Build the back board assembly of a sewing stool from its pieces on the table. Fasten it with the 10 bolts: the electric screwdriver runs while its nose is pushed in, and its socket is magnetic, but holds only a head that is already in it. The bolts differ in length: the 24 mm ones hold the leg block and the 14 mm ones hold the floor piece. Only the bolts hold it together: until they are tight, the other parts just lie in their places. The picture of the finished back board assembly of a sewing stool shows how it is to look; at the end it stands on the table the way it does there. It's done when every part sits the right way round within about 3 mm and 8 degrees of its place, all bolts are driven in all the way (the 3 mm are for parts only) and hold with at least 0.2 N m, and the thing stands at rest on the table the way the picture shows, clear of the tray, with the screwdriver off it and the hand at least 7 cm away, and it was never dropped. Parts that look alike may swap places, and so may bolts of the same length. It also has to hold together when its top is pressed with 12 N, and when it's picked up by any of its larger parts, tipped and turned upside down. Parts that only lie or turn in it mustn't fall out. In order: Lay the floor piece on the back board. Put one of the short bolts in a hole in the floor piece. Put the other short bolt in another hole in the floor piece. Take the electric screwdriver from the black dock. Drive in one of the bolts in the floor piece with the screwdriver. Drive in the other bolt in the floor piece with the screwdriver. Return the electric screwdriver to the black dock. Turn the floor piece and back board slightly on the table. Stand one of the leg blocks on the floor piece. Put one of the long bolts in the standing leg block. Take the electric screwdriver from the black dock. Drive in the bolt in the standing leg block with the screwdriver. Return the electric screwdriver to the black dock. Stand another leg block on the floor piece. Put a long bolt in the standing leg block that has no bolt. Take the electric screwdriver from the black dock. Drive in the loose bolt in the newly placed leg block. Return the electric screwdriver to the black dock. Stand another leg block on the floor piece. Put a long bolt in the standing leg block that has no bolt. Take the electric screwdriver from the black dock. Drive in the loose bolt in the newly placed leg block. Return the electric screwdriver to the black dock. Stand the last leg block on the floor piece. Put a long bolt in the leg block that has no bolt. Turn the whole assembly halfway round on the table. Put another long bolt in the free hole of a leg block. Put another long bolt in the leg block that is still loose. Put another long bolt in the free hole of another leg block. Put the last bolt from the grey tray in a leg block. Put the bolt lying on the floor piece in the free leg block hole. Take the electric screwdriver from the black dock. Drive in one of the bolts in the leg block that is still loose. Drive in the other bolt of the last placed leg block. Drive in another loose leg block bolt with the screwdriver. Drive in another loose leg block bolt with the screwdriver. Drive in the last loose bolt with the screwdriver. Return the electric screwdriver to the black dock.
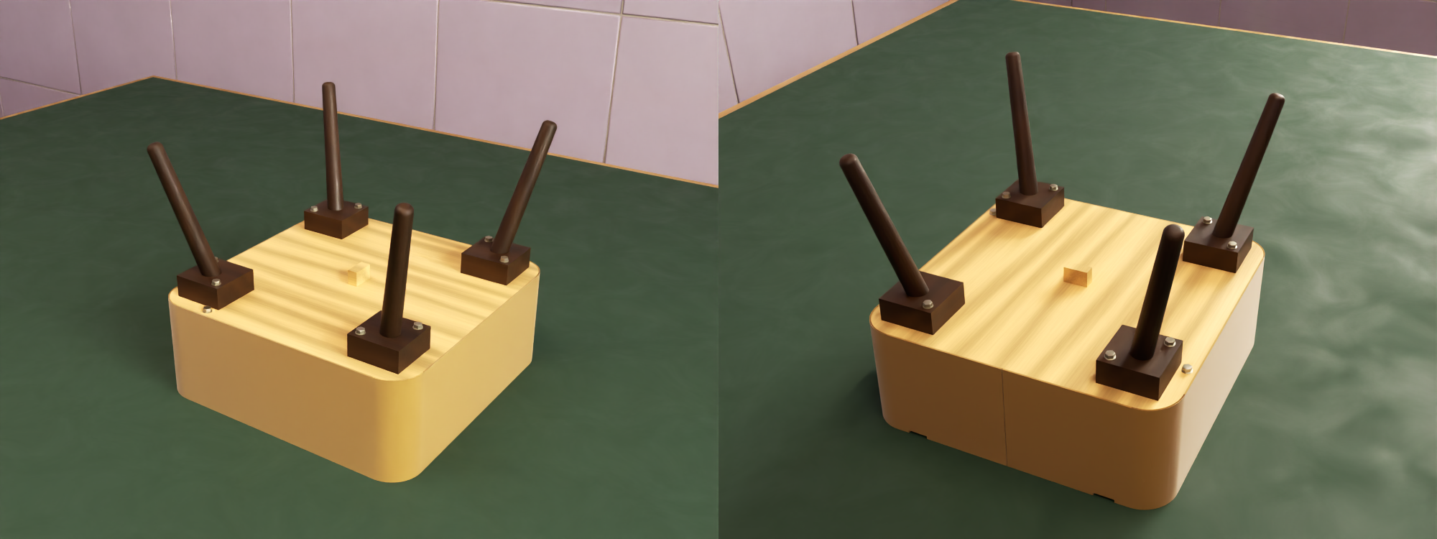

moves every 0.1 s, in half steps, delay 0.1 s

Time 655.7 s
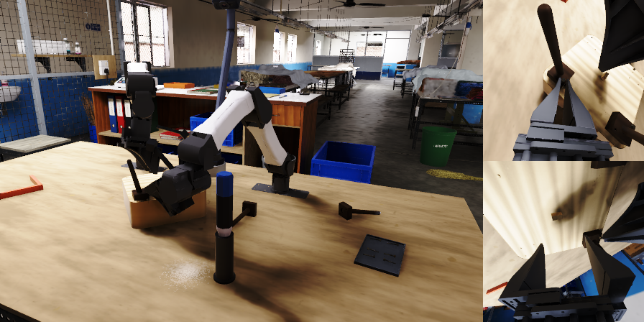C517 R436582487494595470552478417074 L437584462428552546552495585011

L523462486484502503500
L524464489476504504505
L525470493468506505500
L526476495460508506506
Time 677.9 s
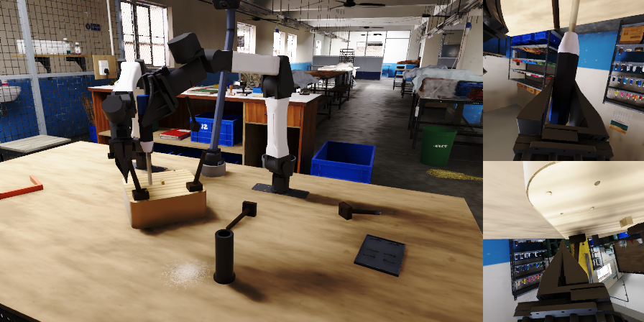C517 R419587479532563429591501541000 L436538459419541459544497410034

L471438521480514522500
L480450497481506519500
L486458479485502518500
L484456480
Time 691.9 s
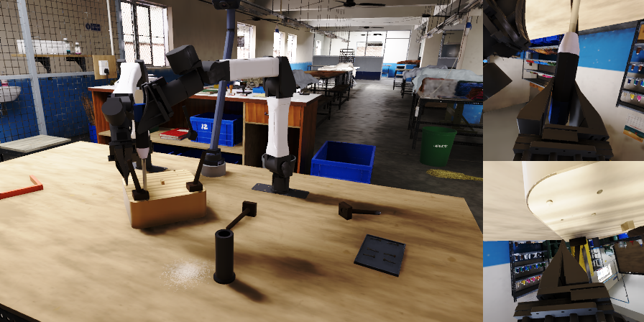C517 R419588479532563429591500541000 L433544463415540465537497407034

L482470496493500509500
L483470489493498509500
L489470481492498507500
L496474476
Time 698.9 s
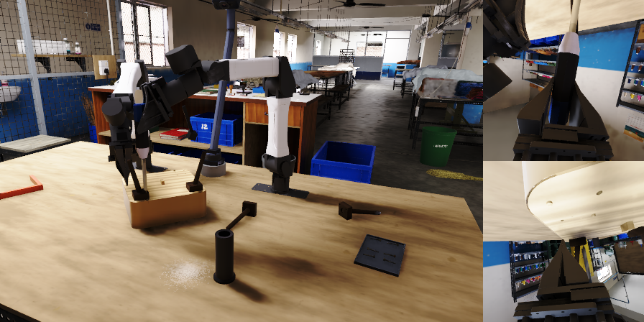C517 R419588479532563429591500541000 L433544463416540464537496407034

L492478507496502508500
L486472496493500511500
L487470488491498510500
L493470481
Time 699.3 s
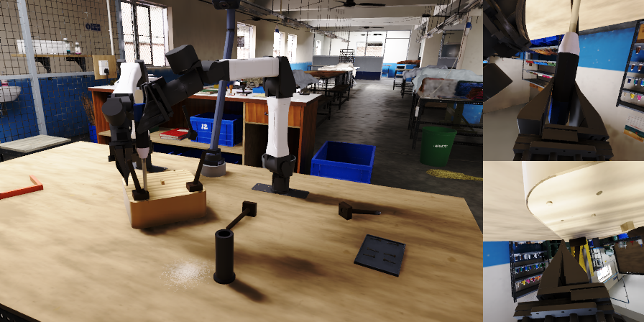C517 R419588479532563429591500541000 L433544463416540464538496407034

L497474480492498507500
L498480484491498505500
L504484488492498503500
L509488495496500501500
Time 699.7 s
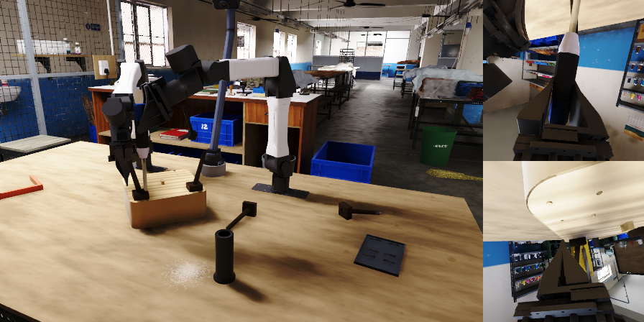C517 R419588479532563429591500541000 L433544462416540463538496408034

L508490504499502503500
L504490511499502503500
L501488515499502504500
L496482514500502506500
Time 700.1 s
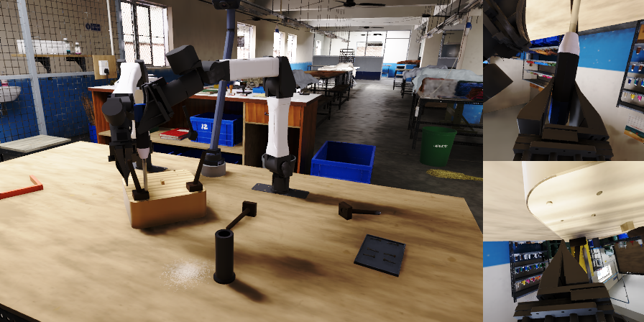C517 R419588479532563429591500541000 L433545463415540465537496407034

L491478510499502509500
L483472506497500510500
L479470501495500510500
L481466494493500511500
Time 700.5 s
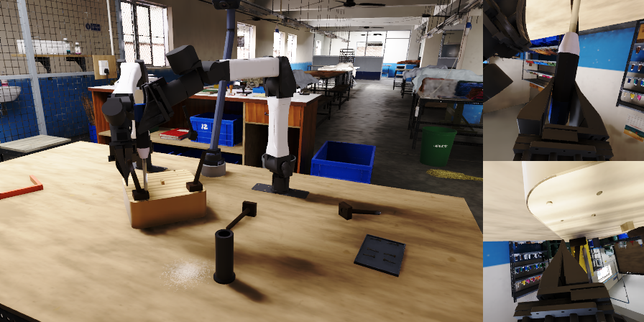C517 R419588479532563429591500541000 L433545463416540464538496407034

L485466486491500510500
L491470480
L495472479492500507500
L500476481491498505500
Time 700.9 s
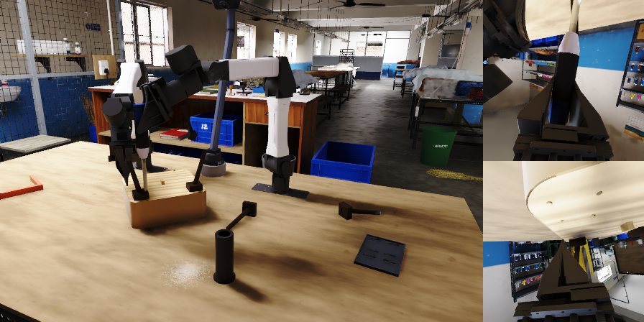C517 R419588479532563429591500541000 L433545462416540464538496408034

L504482488495498504500
L508486497497500503500
L506486506499502504500
L501486515499502504500
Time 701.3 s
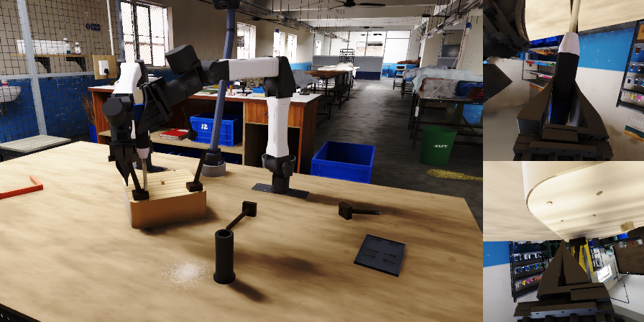C517 R419588479532563429591500541000 L433545462416540464537496407034

L496482514500502506500
L493474509499502509500
L491472503497502510500
L492474496494500508500
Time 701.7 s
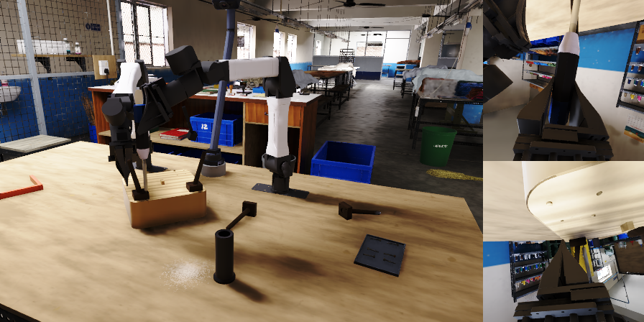C517 R419588479532563429591500541000 L433545463416540465537496407034

L492474494
L490474495494500508500
hold
L492474494
hold
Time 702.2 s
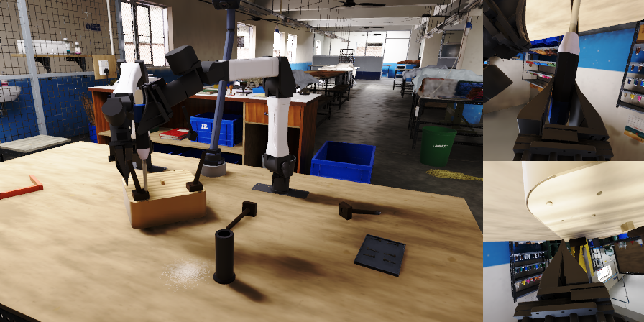C517 R419588479532563429591500541000 L433545463416540464537496407034

hold
hold
hold
hold
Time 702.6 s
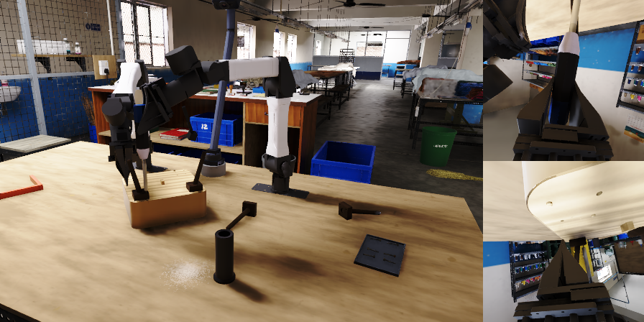C517 R419588479532563429591500541000 L433545463416540464537496407034

hold
hold
hold
hold
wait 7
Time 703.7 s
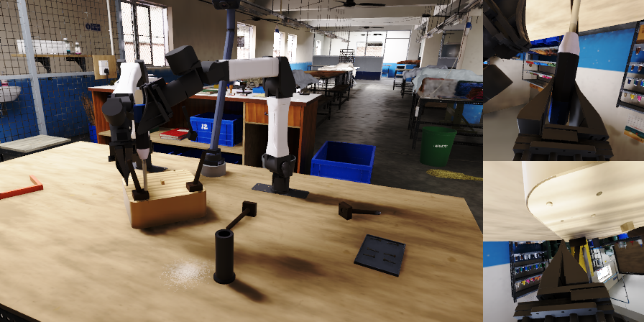C517 R419588479532563429591500541000 L433545463416540464537496407034

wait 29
L496492499499500503500
L505524507506498492500
L515556514513498483500
L528584520518498472500
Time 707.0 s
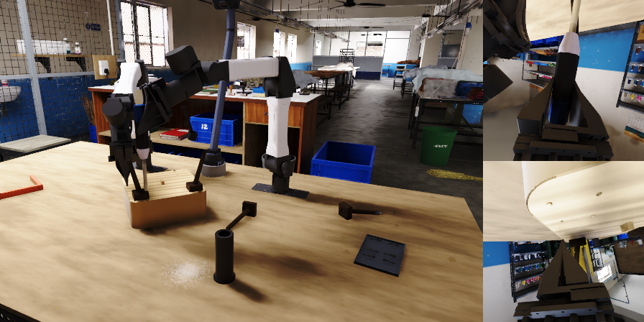C517 R419588479532563429591500541000 L433545463416541464537496407034

L541612526525498463500
L552640534532496453500
L567664544539496444500
L584686551546496433500
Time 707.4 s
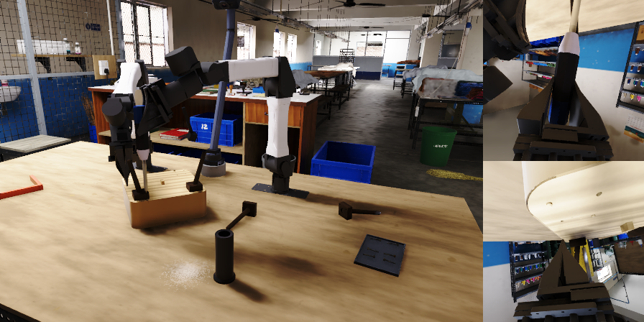C517 R419588479532563429591500541000 L433547463417542464538496407034

L590696555549496430500
L588694558
hold
L588694558
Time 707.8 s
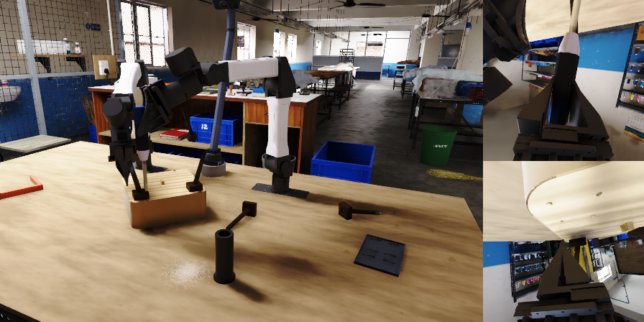C517 R419588479532563429591500541000 L434548463417543464538496407034

hold
hold
hold
L590694557
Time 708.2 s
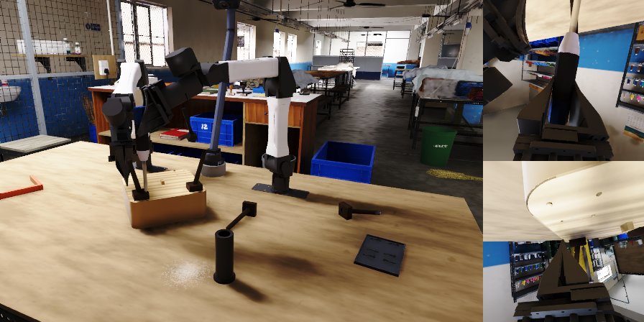C517 R419588479532563429591500541000 L433548463417543464538496407034

hold
hold
L588694558
hold
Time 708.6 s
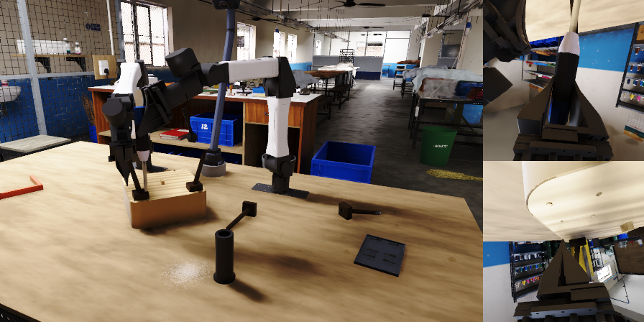C517 R419588479532563429591500541000 L433548463417542464538496407034

hold
hold
hold
L590694557
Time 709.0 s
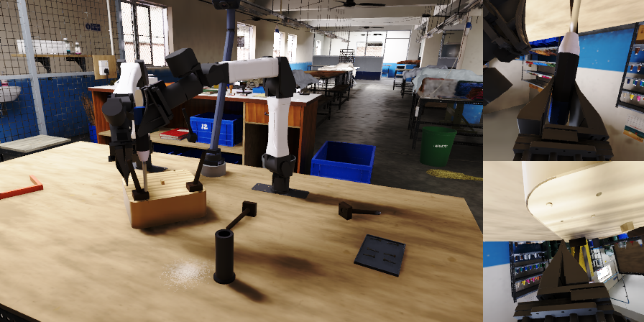C517 R419588479532563429591500541000 L434548463417542464538496408034

hold
hold
hold
hold
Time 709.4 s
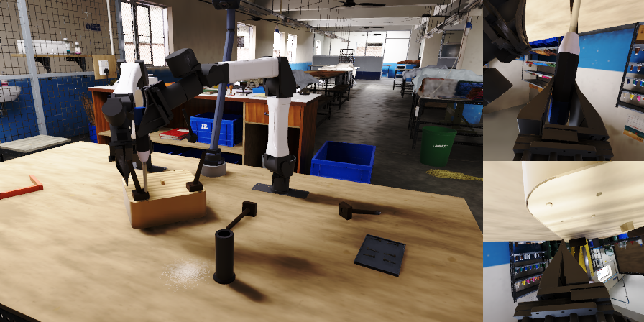C517 R419588479532563429591500541000 L434548463417542464538496408034

hold
hold
L590694557
hold
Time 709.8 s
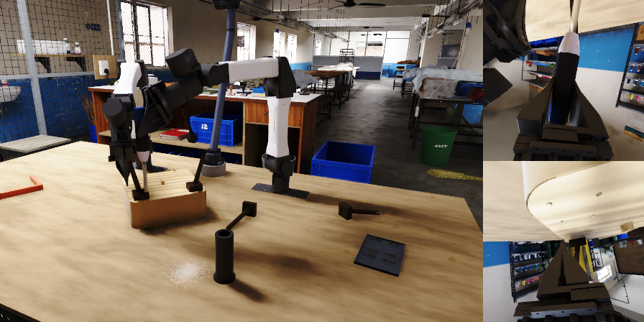C517 R419588479532563429591500541000 L434548463417542464538496408034

hold
hold
hold
L591694559
